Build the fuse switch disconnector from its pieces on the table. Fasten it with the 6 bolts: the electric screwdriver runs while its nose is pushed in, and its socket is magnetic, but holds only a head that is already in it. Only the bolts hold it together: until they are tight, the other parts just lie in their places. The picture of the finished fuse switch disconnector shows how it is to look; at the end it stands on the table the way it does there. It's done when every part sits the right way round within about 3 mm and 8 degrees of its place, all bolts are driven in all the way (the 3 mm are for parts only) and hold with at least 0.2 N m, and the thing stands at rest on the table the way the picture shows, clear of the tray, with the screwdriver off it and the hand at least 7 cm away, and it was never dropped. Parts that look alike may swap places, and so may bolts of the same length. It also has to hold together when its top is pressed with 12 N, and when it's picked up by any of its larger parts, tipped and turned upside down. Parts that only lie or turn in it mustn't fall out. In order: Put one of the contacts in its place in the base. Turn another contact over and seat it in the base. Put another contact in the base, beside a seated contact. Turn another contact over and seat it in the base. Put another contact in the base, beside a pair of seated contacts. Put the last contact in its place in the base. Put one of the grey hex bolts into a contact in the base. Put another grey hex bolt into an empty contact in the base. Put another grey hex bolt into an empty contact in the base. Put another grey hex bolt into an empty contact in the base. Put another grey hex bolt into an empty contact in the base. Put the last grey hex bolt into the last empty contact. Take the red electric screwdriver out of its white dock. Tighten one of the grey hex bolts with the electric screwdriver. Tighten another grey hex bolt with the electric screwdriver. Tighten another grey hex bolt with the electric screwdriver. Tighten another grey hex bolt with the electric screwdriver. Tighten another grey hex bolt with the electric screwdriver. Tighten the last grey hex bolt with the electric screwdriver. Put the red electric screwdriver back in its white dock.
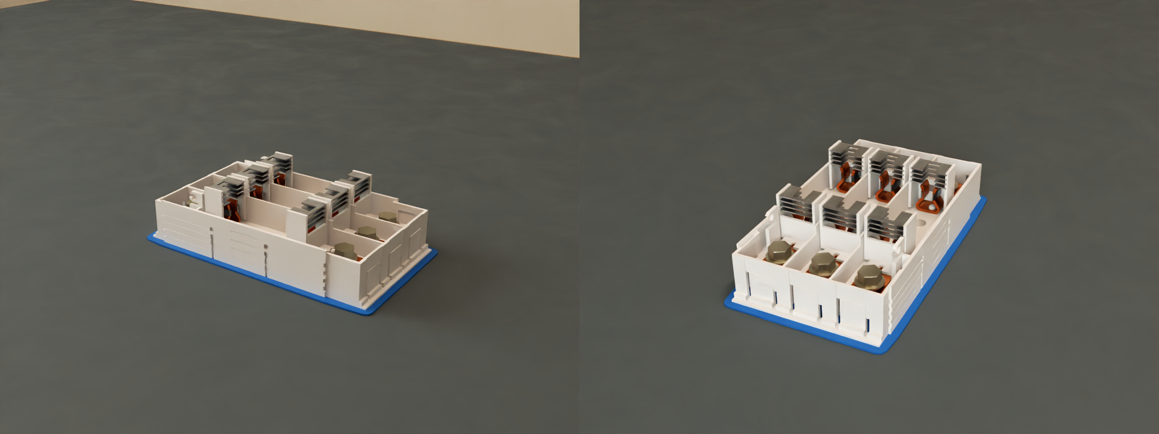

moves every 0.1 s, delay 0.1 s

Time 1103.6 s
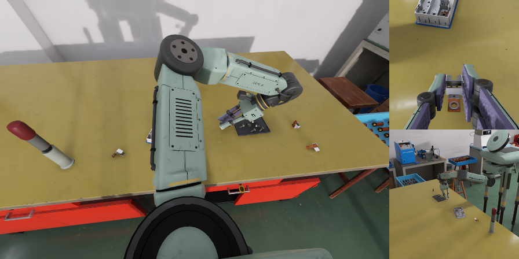C551 R524616358426567510514500599021e487542333

R466502516506523519500
R465501515507523518500
R465502515508522517500
R468505514508520515500
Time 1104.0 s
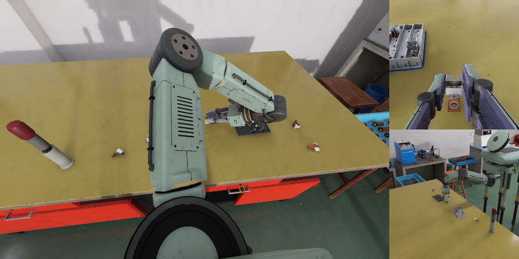C551 R510617365420544540544500590021e485538331

R474510511508517512500
R482514508506513508500
R490516505504507504500
R495516503502503502500
